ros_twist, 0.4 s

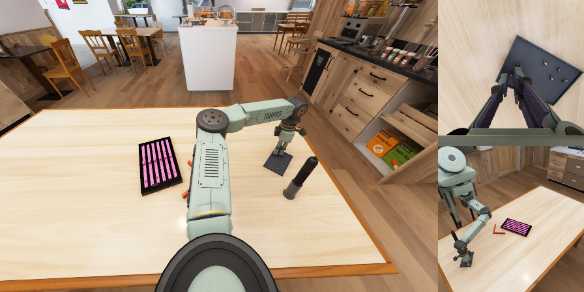R 737 -325 25, -1 -2 -100, -97 23 1, 10. Base. Head -2 45. Camera 237 -3 568, 71 -2 -71, -4 -100 0

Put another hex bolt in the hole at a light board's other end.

twist: {linear: {x: 0.000, y: 0.002, z: -0.005}, angular: {x: 0.00, y: 0.00, z: 0.00}}
gripper: {position: 0.010}
cmd_vel: {linear: {x: 0.000, y: 0.000}, angular: {z: 0.000}}
head: {pan: 0.00, tilt: 0.00}
